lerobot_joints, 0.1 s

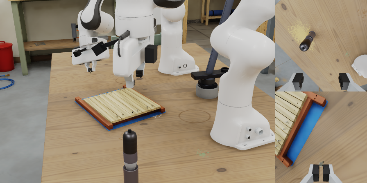R joints -9 15 24 143 57 27 -88, 502 -208 96, 1 49 -87, 77 -56 -31, 6. L joints -7 -23 -17 142 -8 61 -50, 438 542 330, 0 0 -100, -50 -86 0, 60. Camera 587 1299 625, -18 -90 -40, -98 21 -2
{"right_j1.pos": -9.3, "right_j2.pos": 15.0, "right_j3.pos": 24.3, "right_j4.pos": 142.8, "right_j5.pos": 56.7, "right_j6.pos": 26.6, "right_j7.pos": -88.0, "right_grip.pos": 7, "left_j1.pos": -7.4, "left_j2.pos": -23.1, "left_j3.pos": -17.2, "left_j4.pos": 141.9, "left_j5.pos": -7.5, "left_j6.pos": 60.6, "left_j7.pos": -49.6, "left_grip.pos": 75}

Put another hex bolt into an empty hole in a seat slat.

{"right_j1.pos": -6.6, "right_j2.pos": 17.6, "right_j3.pos": 27.2, "right_j4.pos": 139.5, "right_j5.pos": 51.7, "right_j6.pos": 27.5, "right_j7.pos": -96.8, "right_grip.pos": 0, "left_j1.pos": -7.4, "left_j2.pos": -23.1, "left_j3.pos": -17.3, "left_j4.pos": 142.0, "left_j5.pos": -7.5, "left_j6.pos": 60.6, "left_j7.pos": -49.6, "left_grip.pos": 75}
